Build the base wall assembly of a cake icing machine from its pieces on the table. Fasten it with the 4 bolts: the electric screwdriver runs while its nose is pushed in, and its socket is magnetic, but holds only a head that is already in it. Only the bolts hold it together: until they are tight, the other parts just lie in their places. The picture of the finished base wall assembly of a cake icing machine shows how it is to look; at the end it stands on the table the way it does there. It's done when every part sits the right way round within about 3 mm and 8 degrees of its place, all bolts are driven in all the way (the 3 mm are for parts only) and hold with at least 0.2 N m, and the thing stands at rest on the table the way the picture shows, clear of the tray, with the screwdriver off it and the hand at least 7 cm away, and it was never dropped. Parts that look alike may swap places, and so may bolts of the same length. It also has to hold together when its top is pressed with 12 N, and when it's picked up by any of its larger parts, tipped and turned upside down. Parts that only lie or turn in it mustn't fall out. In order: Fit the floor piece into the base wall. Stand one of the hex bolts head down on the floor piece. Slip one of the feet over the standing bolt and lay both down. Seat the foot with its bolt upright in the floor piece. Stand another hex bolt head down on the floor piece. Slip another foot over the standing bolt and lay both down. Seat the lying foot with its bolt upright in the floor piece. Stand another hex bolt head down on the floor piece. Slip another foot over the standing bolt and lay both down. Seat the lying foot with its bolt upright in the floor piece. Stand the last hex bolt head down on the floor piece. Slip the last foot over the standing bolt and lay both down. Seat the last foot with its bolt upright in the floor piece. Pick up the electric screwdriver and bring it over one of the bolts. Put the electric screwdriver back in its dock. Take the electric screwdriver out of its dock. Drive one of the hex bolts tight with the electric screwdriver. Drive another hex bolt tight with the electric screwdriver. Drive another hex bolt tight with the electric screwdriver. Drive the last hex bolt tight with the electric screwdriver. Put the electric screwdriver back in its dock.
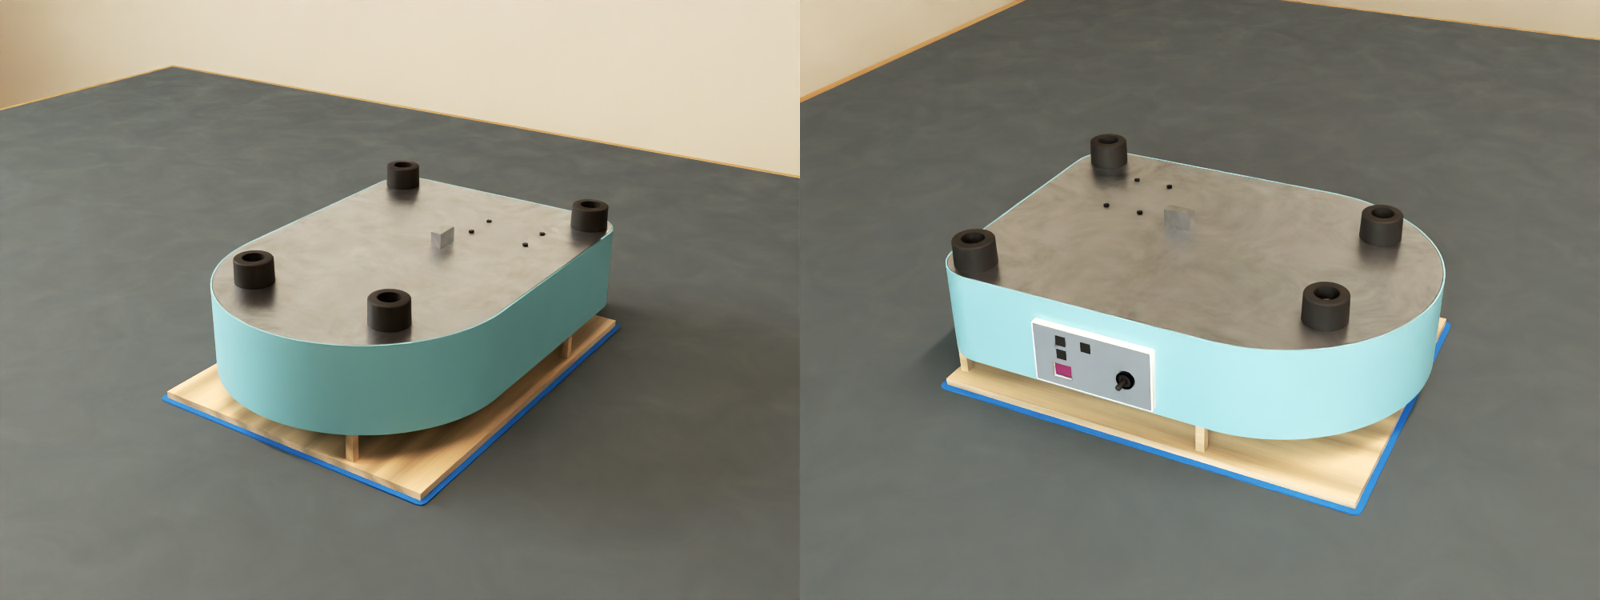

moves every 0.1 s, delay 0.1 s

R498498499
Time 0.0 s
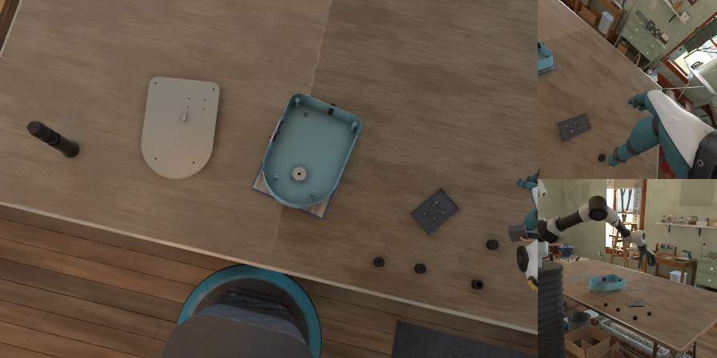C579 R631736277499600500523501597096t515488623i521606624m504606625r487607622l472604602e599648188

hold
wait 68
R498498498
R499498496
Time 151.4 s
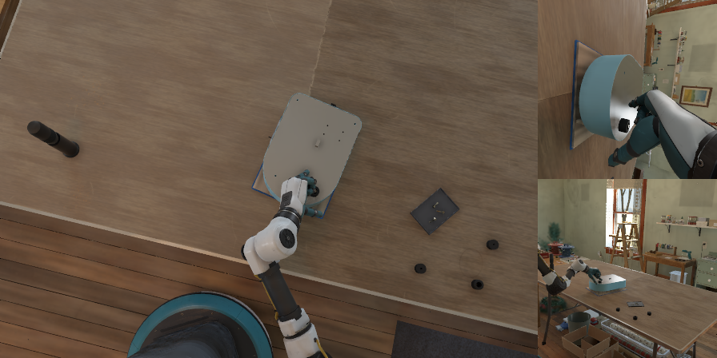C579 R528788295568571520472500596069t515488623i515601625m506544574r490540566l479539559e523767188

R499487499
R500480499500502500500t500512501i499494500
R503481498503507502500t500516500i499489500
R507488497506512504500t500515498i500491500
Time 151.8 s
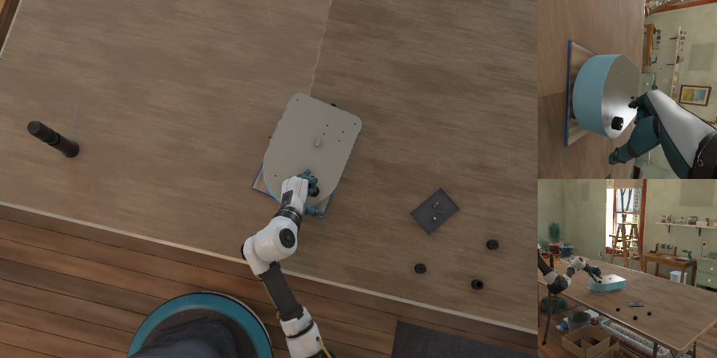C579 R528783295568571519474500596060t515494624i515596626m506544574r490540566l479539559e524766189

R510495497507515505500t500511492i500496498
R511499497508517505500t501513484i500493488
R512501497508518505500i501490484
R512501497508518505500t500505491i501490484
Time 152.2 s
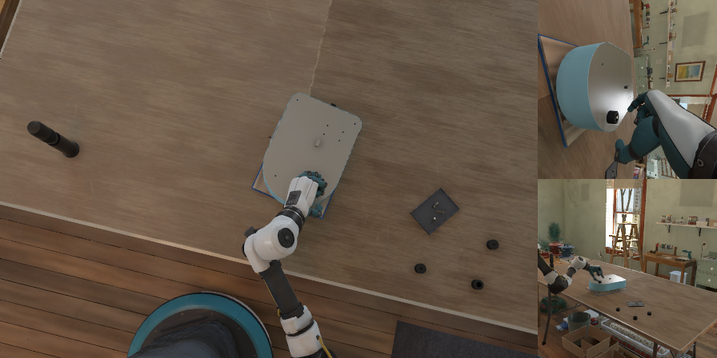C579 R532782293566574512495488599036t516513613i515584620m506544574r490540566l479539559e524766190

R512501496508518505500t499502498i500498499
R511501496509518505500t500509498i500495502m500500498r500500498l500500499
R511501496508517505500t501516496i501488500m500500497r500500497l500500497
R512501496508517505500t502518494i503482494m500500497r500500497
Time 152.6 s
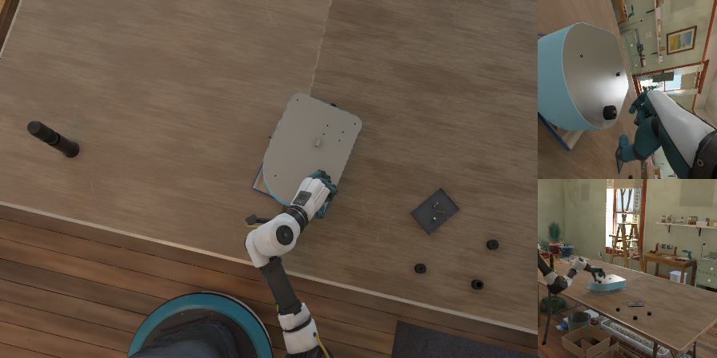C579 R537783292562578505521478595025t516520607i515576613m506544573r490541565l479539559e522767191

R512501496508517505500t501511496i502488495m500500497r500500497l501500497
R512501496508518505500t499489502i499509497m500500502r500500502l500500502
R512501496508518505500t499484504m500499503r500500502
R512501496508518505500r500499503
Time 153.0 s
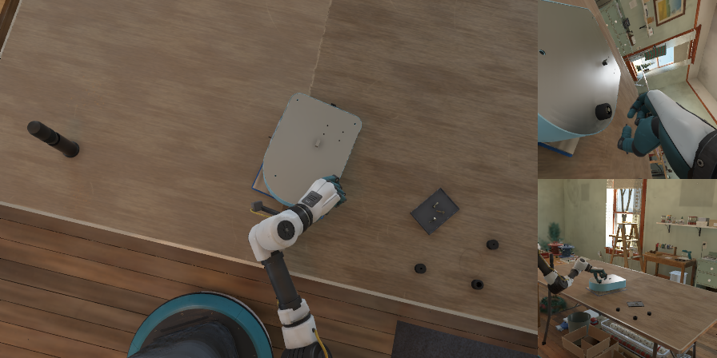C579 R542784290557582499545470584014t516527605i517569608m506544571r490540563l479539557e520767193

R512500496508517505500m500500502r500500502l500500502
R512500496508517505500
R513500496508518505500
R512501496508518505500
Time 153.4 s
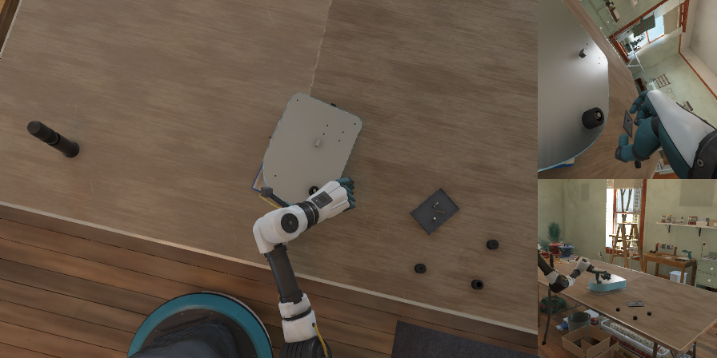C579 R547786289550587495566466567027t516518607i516576607m506543574r490540566l479539560e520767196

R512501496508518505500
R512501495508517505500
R512500496508517505500
R512501496508517505500
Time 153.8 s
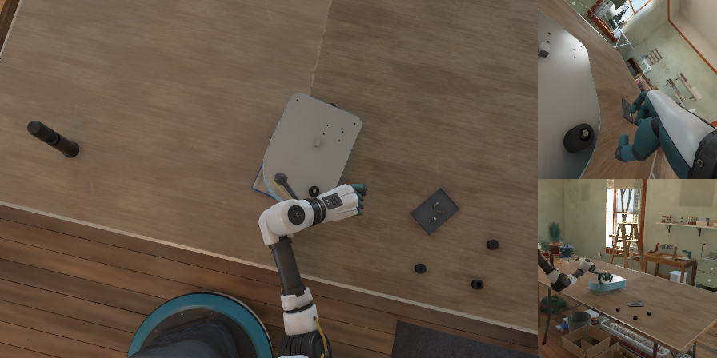C579 R551787287543590494581465547027t516518607i516576607m506543574r490540566l479539560e519766199

R512501496508518505500
R512501496509518505500t500502500
R511501495508518505500t500504499i500496499m500500499r500500499l500500499
R511501495508517505500t500509498i501492498m500500497r500500497l500500497
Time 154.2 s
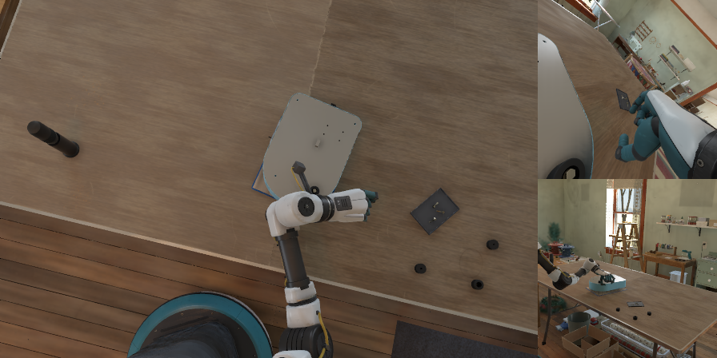C579 R556788286535594495592467522027t516518607i516576607m506543574r490540566l479539560e520764203

R512501495508517506500t501513497i502487496
R513501495508518506500t502512497i502489496m500500497r500500497l501500497
R513500495508518505500t502511497i502490497m500500497r500500497l501501498
R512501495508517505500t501507498i501494499m500500497r500500497l501501498
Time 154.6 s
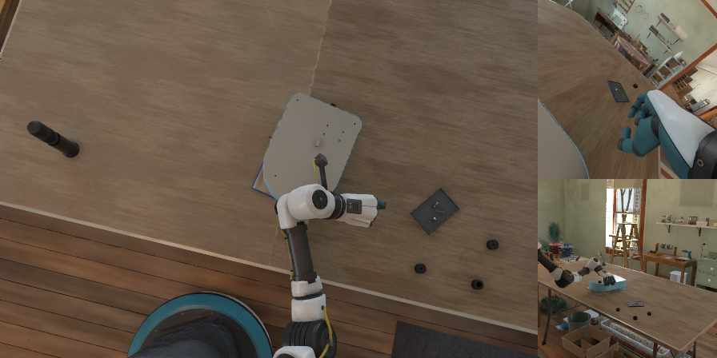C579 R561790285526597499596474492006t517532603i518563603m506543571r490540563l479539556e521761206

R512501495508517505500t501507498i501493499m500500497r500500497l500500498
R512501494508518505500t500505500i500496501m500500497r500500497l500500498
R512501494508518506500i500496501m500500497l500500498
R513500495508517505500t499492505i498505505m500500507r500500507l500499506
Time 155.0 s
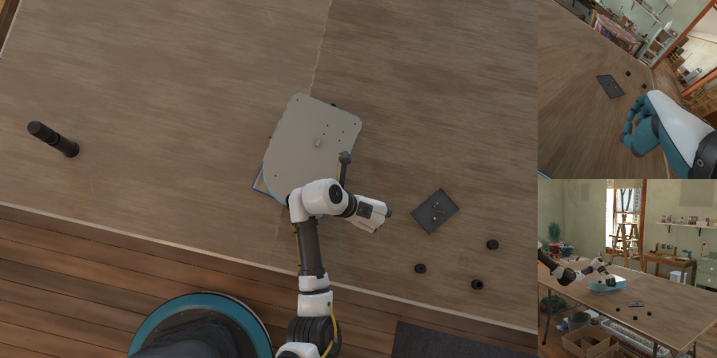C579 R566791283519598504593483466000t518540602i519556603m506543567r490540559l479540554e523758209

R512500495508517505500t499492504i499505504m500500505r500500505l500499504
R510503495507515505500t499494503
R506507496505510503500m500500502r500500502l500500502
R502511498m500500502
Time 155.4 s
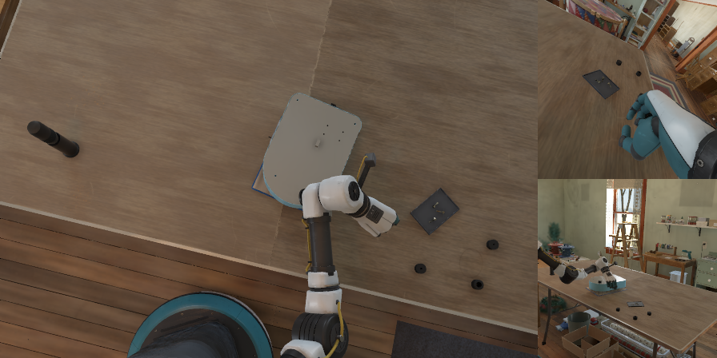C579 R570792282515598510585493447003t517534606i518560607m506543571r490540564l479539558e526754211

R500508499501501500500m500500502
Rm500501502
hold
hold
hold
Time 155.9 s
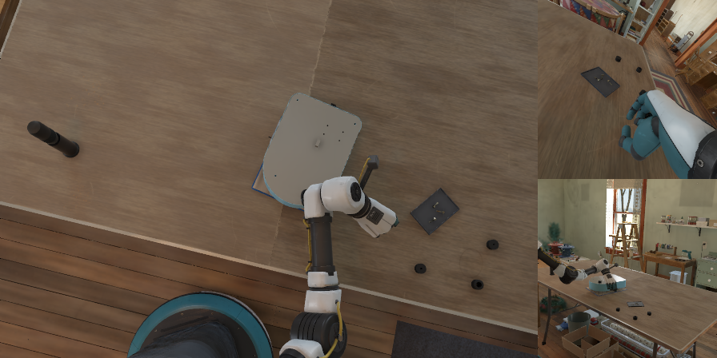C579 R571796282514598512583495444003t517533606i518560607m506543574r490540566l479539559e526754211

B502499498
B509496490
B519492477
B529487465
B537482456
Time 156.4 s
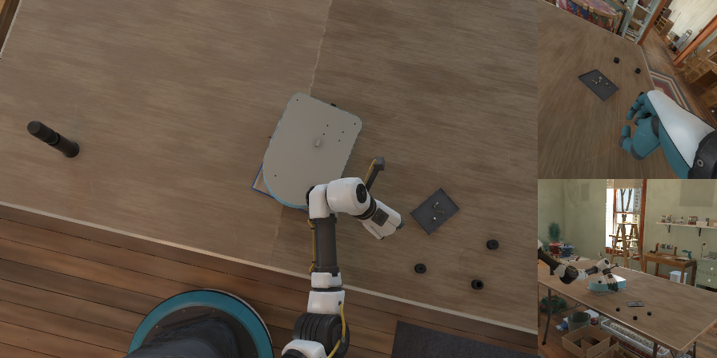C579 R576795280515598512581495441003t517533606i518560607m506544574r490540566l479539559e528754212

B541480452
B541480451
B538482454
B532485461
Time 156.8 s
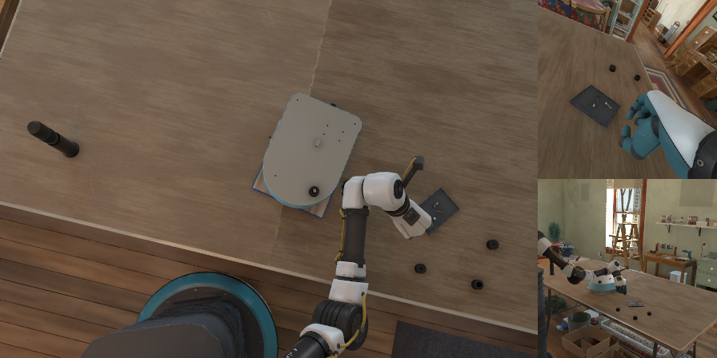C579 R596796280516598509572495431003t517533606i518560607m506544574r490540566l479539559e539754217

B523489472
B513494484
R498497497500500500500
hold
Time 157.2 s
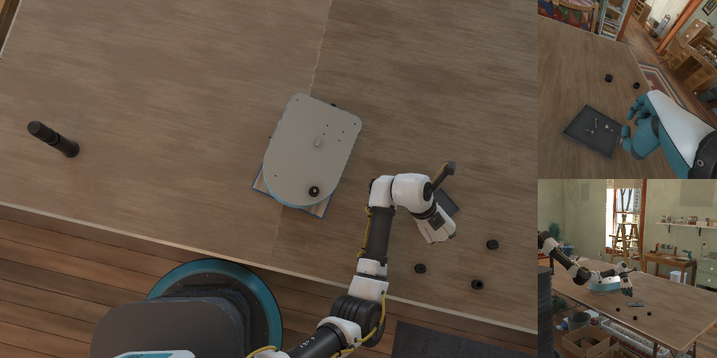C579 R609796276516598508565495425003t517533606i518560607m506544574r490540566l479539559e546754218

R498497498
hold
hold
hold
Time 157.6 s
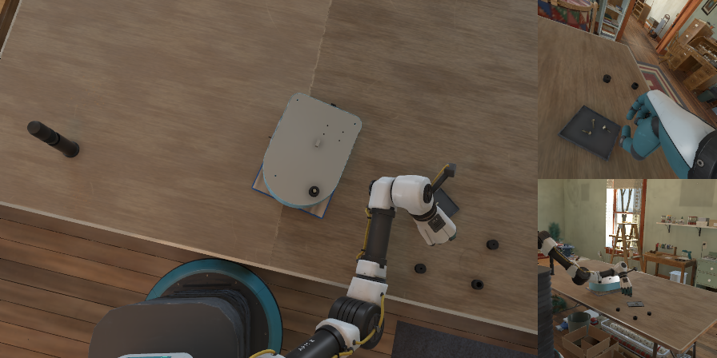C579 R608795275517598508565495424003t517533606i518560607m506544574r490540566l479539559e546754219

hold
hold
hold
hold
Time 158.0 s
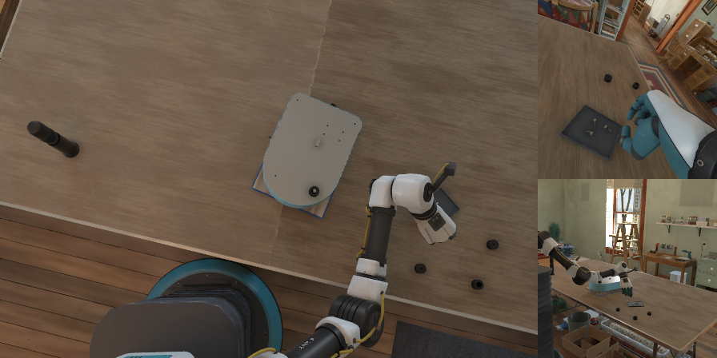C579 R608796276516598508565495425003t517533606i518560607m506544574r490540566l479539559e546755219

hold
R499499499
R499504499
R499511500
R498518501
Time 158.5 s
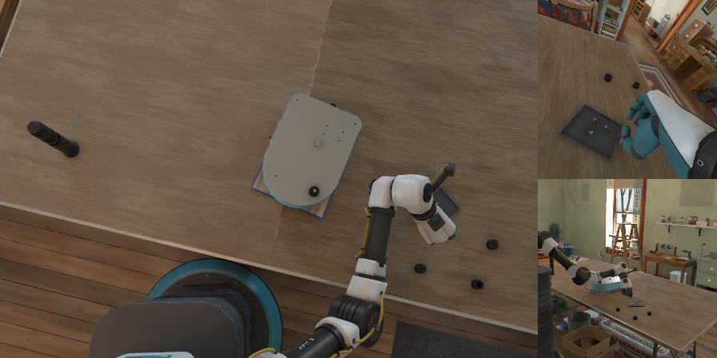C579 R608796276516598508565495425003t517533606i518560607m506544574r490540566l479539559e546755219

R498522501
R498521501
R499515501
R498507500
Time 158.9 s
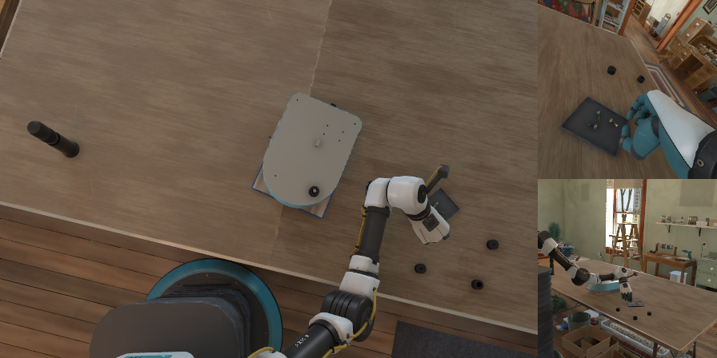C579 R608806276516598507565495425003t517533606i518560607m506544574r490540566l479539559e542757221

hold
hold
hold
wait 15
R501499500
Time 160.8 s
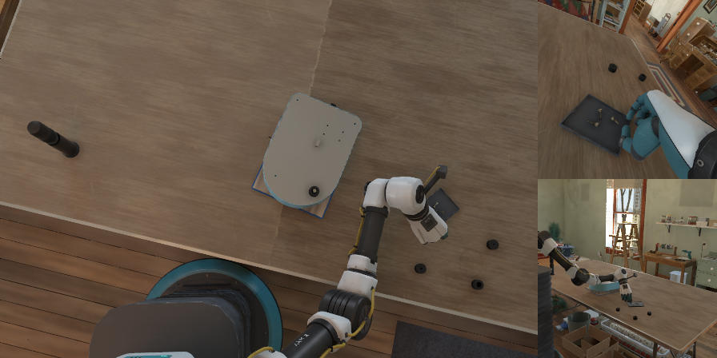C579 R608807276516598508565495424003t517533606i518560607m506544574r490540566l479539559e541758222

R502501501
R503502502
R503503501
R503502501
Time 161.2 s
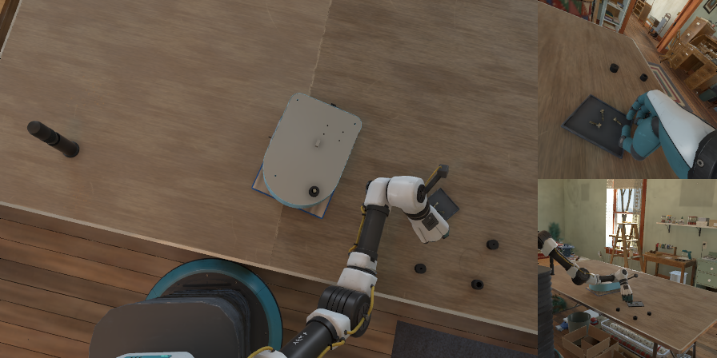C579 R609809277516598507565495424003t517533606i518560607m506544574r490540566l479539559e540758224

R503502501
R503502501
R502503501
R501503499
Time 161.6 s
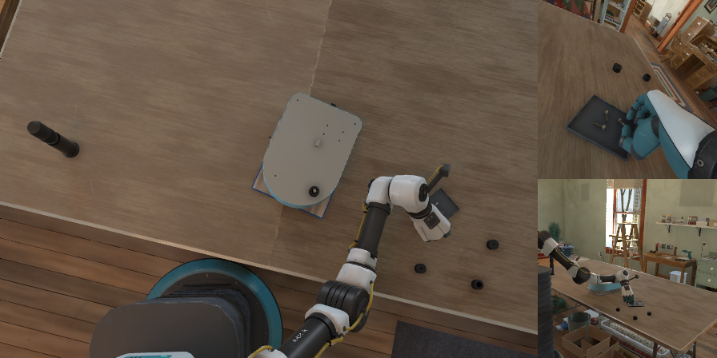C579 R610810278516598508565495425003t517533606i518560607m506544574r490540566l479539559e539757226

R500502500
R499501499
R499501499
R499501499
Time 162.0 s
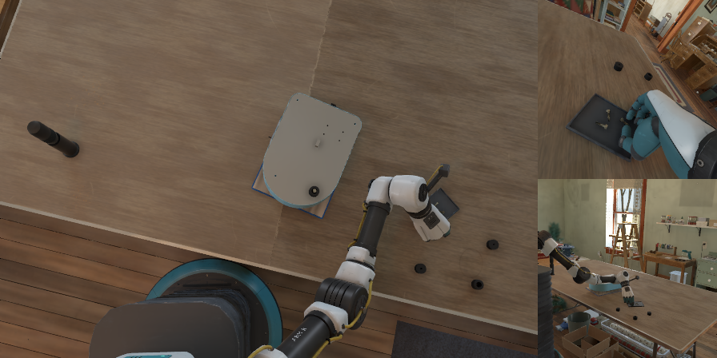C579 R611812278516598508565495425003t517533606i518560607m506544574r490540566l479539559e539757228

R499501499
R499501499
R499498499
Rt501500500
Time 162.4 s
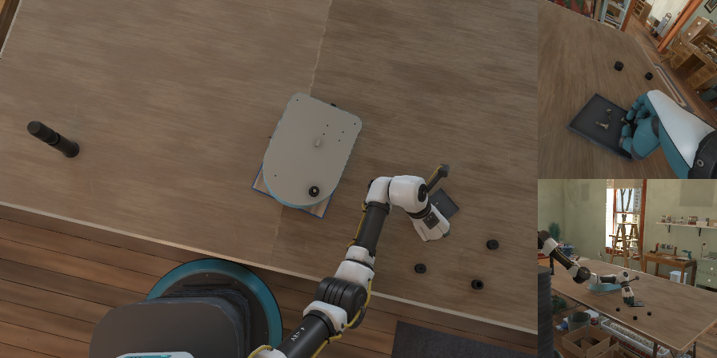C579 R611813278517598508565495424003t517533606i518560607m506544574r490540566l479539559e538757228

hold
Ri499500501
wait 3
R498499498
R498501498t500502500i500498500
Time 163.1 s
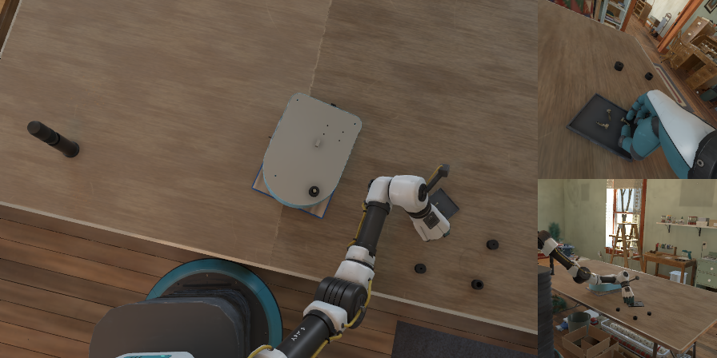C579 R611813278517598507565495425003t518533606i518560608m506544574r490540566l479539559e538757228

R498502498t500502499i501498499
Rt500504498i501496498m500500497r500501498l500501498
Rt500505498i501495498r500500497l500500497
Rm500500497
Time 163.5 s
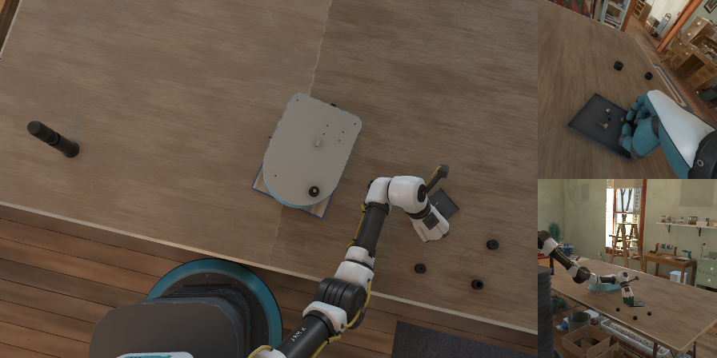C579 R611813278517598507565494424000t518536605i519557606m506544573r490541565l479539558e538757228

Ri500498500m500500497r500500497l501500497
Ri500498500m500500497r500500497
Rt500501500i500497500m500500497r500500497l501501498
Rt500502499m500500497r500500497l500500498
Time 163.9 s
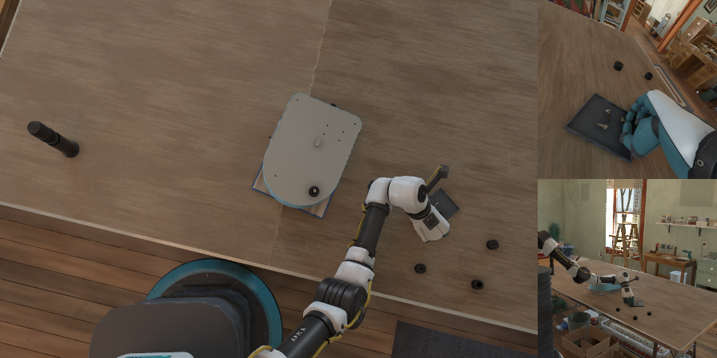C579 R611813278517598507565494424000t518540604i519556606m506544569r490540561l480539555e538757228

Ri500496499m500500497l500500498
Rt500503499m500500497r500501497l500500498
Ri501496498m500500497l500501498
hold
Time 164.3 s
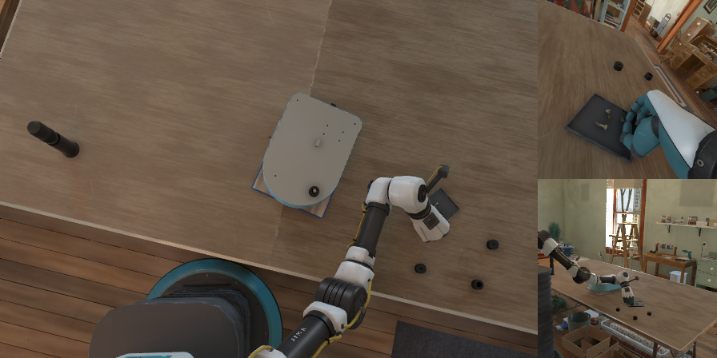C579 R611813278517598507565494424000t518540604i519555607m506544566r491540558l479540553e538757228

Ri501495498m500501498r499501499
Rl500501499
Rt501504499r499501499
R498498500t501509496i502490495m500500501r500501500l500501500
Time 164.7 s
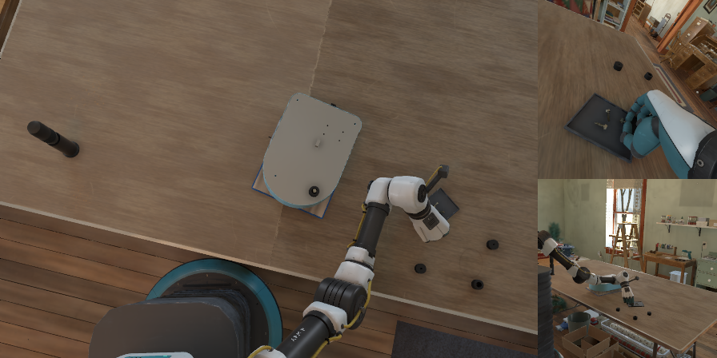C579 R611813278517598507565494424000t518540605i519555607m506545563r490542557l479541551e538757228

R498495500t502514492i503486491
R499490500t502514491r500501500
R499485499t503516490i501485490m500500499
R499483499
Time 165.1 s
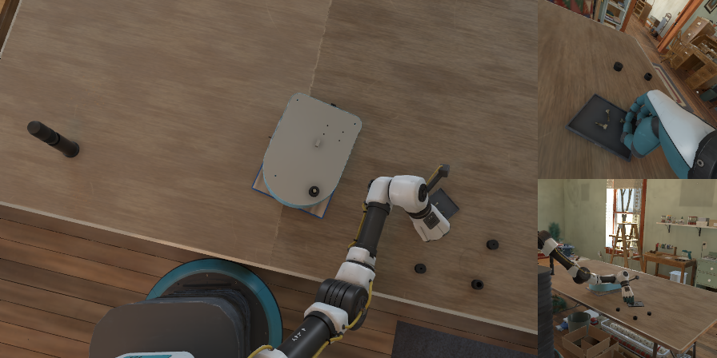C579 R611811278516598507565495425000t517540606i519554607m506545564r490543557l479542551e539757227

R499485498
R499490498
R499495499
hold
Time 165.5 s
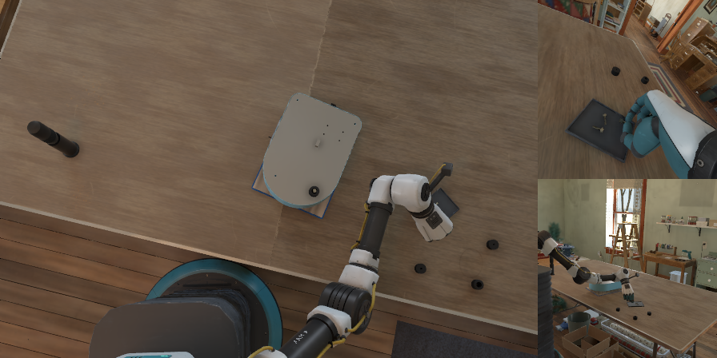C579 R611807278517598508565495425000t517540606i519554608m506545563r490543557l479542551e541756225

Rr500501499
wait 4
Rt503517489
hold
hold
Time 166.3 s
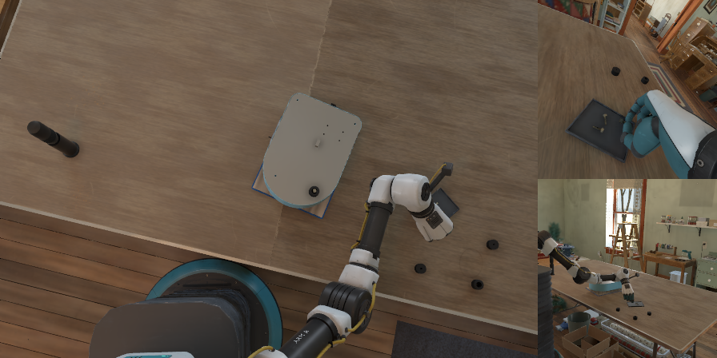C579 R611807278516598508565495425000t517540606i519554608m506545563r490543556l478542551e541756226

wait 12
Rt504517488
hold
hold
hold
Ri503485490
hold
hold
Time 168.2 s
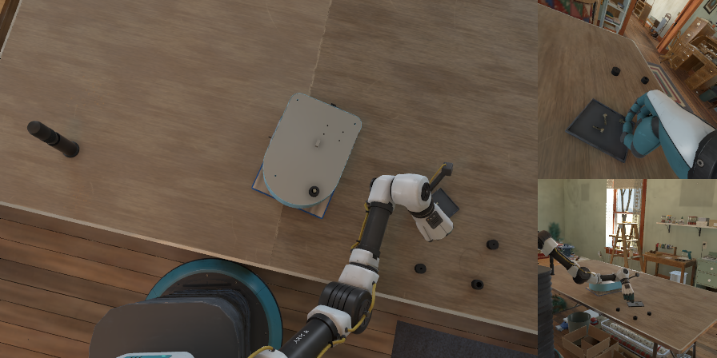C579 R611807278516598508565495425000t517540606i519554608m506545563r490543556l478542551e541756226

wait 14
Rt504517488
hold
hold
hold
hold
hold
hold
R498497500499500500500
R494495503497497500500
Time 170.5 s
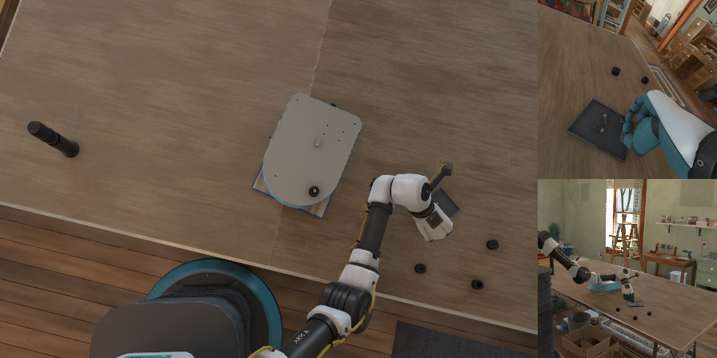C579 R611807278516598507565495425000t518540606i519554608m506545563r490543556l478542551e541756226

R489492506494494499500
R484489510490491499500
R481488513487489499500
R479488514486487499500
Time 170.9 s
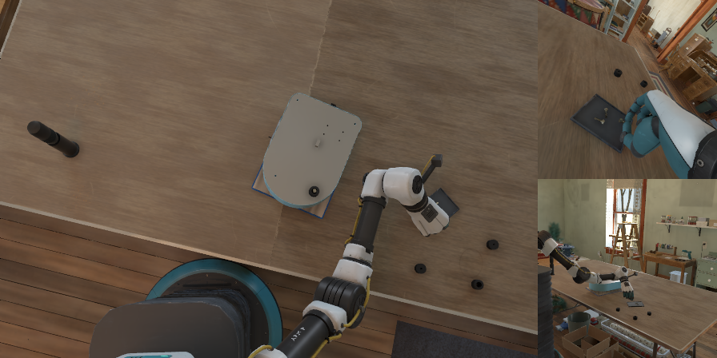C579 R607805280517599501571489430000t518540606i519554608m506545563r490543556l478542551e538757228

R479488515486487499500
R478487514486487498500
R477487515486487498500
R477488515486487499500
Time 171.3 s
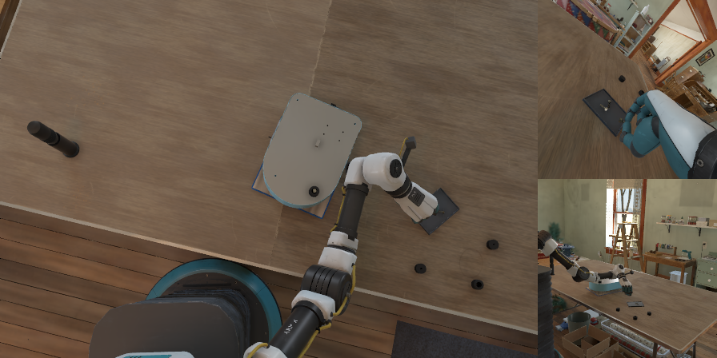C579 R599800286519597485581475447000t518540606i519554608m506545563r490543556l478542551e531758235

R478488515486487499500
R478488514486487499500
R477488514486486498500
R477488514486486498500
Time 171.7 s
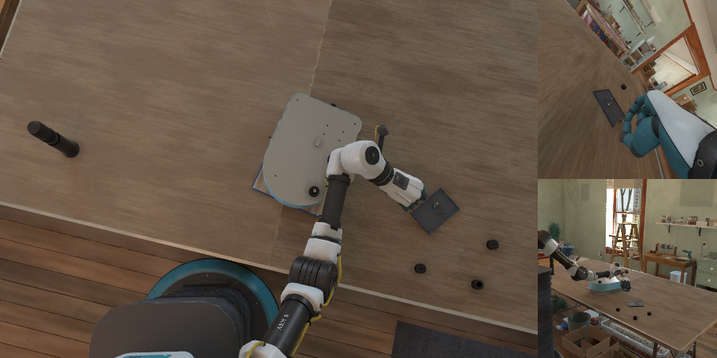C579 R591796292525592470589466469000t518540606i519554608m506545563r490543556l478542551e524760240

R477488514486487499500
R477487514486487499500
R477487514486487499500
R477488514486487499500
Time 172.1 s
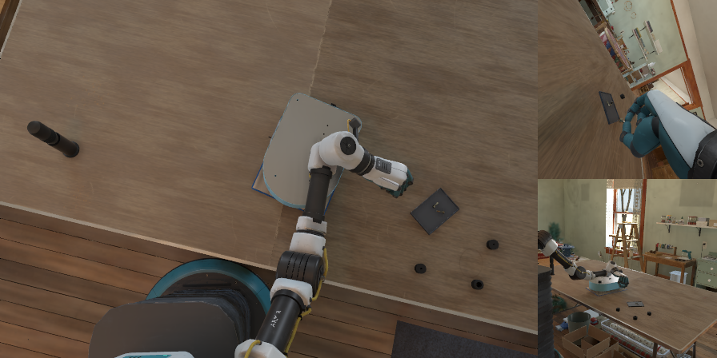C579 R581791298534583457592460496000t519540606i519554608m506545563r490543556l478542551e517761243

R478488514486487498500
R478489514486487498500
R477489514486487499500
R477488513486487499500
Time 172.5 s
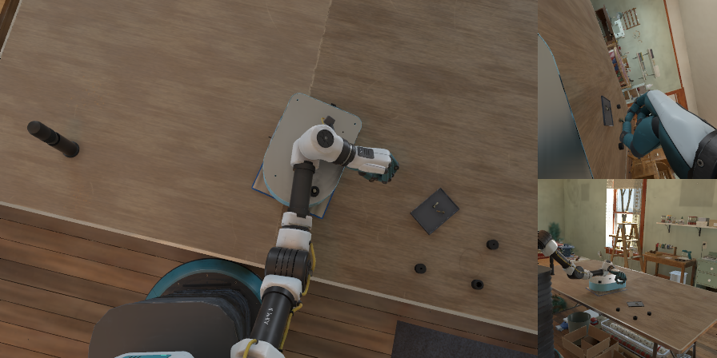C579 R573786304544573448589460521000t519540606i519554608m506545563r490543556l478542551e510761246

R478488513486487499500
R478488513486487499500
R478487513486487499500
R477488513486487498500
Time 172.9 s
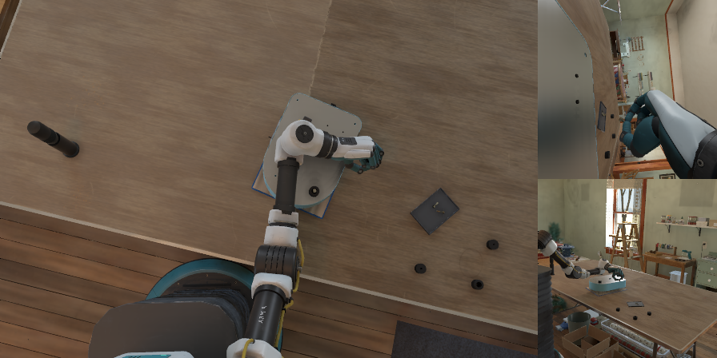C579 R565782309555562444583466544000t519540606i519554608m506545563r490543556l478542551e504762247

R478489513486487498500
R478490513486487499500
R478489513486487499500
R477488512486487499500
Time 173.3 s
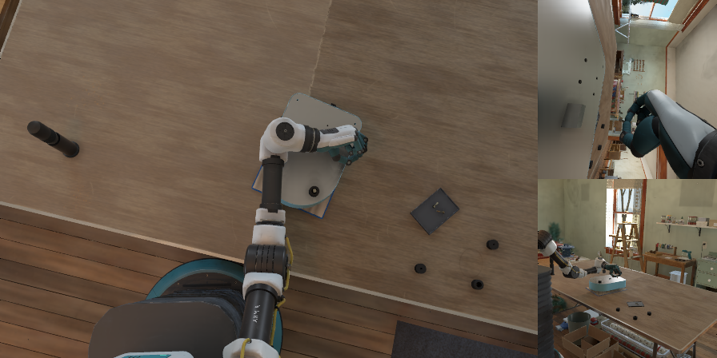C579 R557777315566549444573475564000t519540606i519554608m506545563r490543556l478542551e498763248

R477488513486486499500
R477489512486487499500
R478489512486487499500
R478489513487487499500
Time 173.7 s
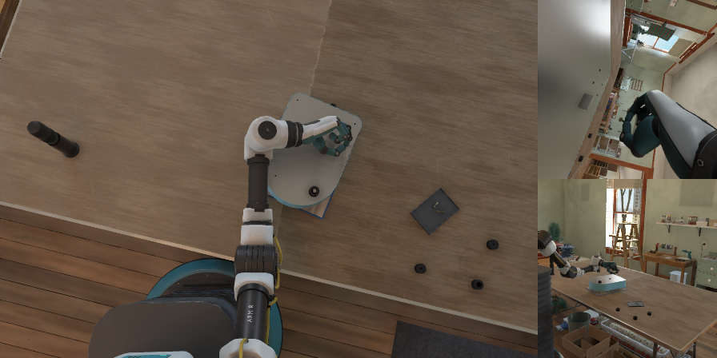C579 R549773320576539447561487578000t519540606i519554608m506545563r490543556l478542551e492763248

R482493511489489499500
R488503506493493499500
R495509502i503485489
R499507499
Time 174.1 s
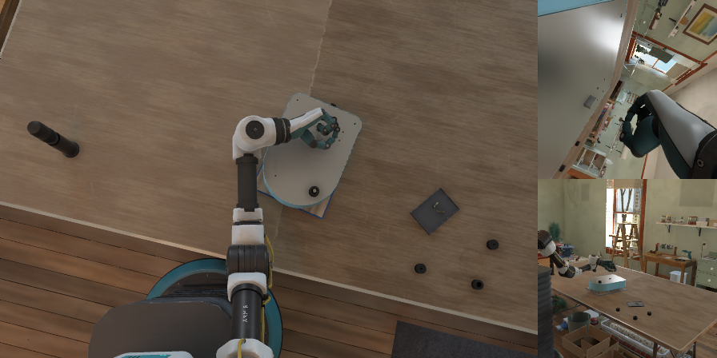C579 R543771324583530454549499587000t519540606i519554608m506545563r490543556l478542551e488763248

R500501499500500500500
hold
hold
hold
B498499505
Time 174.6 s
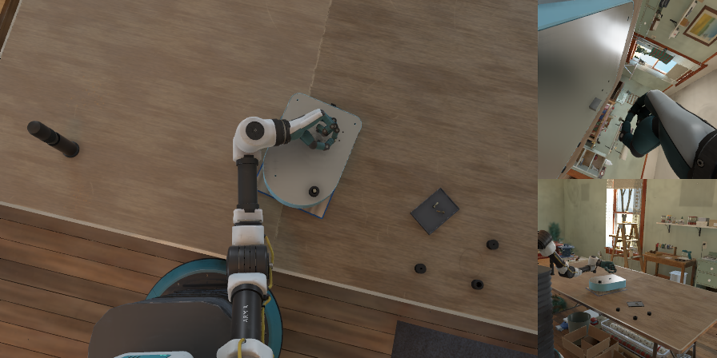C579 R543774325584530454548500588000t520540606i519554608m506545563r490543556l478542551e488763248

B490497518
R499498498 B481494535
B473492550
B468490558
